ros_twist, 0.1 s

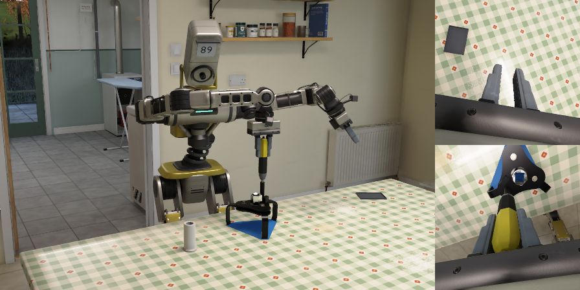R 414 124 272, 0 0 -100, 2 -100 0, 29. L 423 510 301, 22 54 -81, 92 -39 -1, 19. Base. Camera 1985 -624 703, -92 33 -23, 34 94 0

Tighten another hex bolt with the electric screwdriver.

right_twist: {linear: {x: 0.003, y: -0.003, z: -0.007}, angular: {x: 0.00, y: 0.00, z: 0.00}}
right_gripper: {position: 0.000}
left_twist: {linear: {x: 0.000, y: 0.000, z: 0.000}, angular: {x: 0.00, y: 0.00, z: 0.00}}
left_gripper: {position: 0.019}
cmd_vel: {linear: {x: 0.000, y: 0.000}, angular: {z: 0.00}}
